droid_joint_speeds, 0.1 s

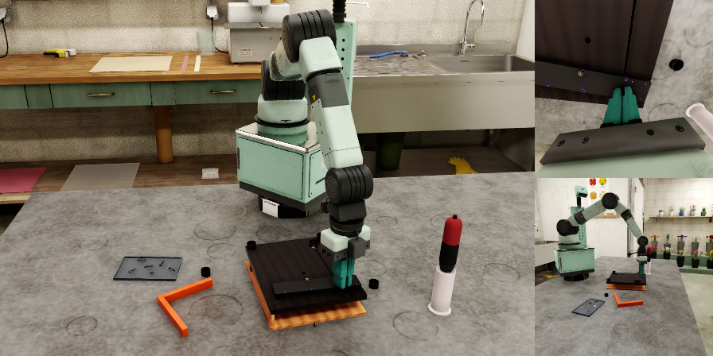R joints -46 57 9 91 -13 33 -10, 331 388 73, 0 0 -100, -95 32 1, 6. Camera 1141 840 712, -71 -58 -40, -63 78 0

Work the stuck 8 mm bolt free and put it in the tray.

[-0.02, 0.00, -0.01, -0.01, -0.02, 0.01, -0.02, 1.00]
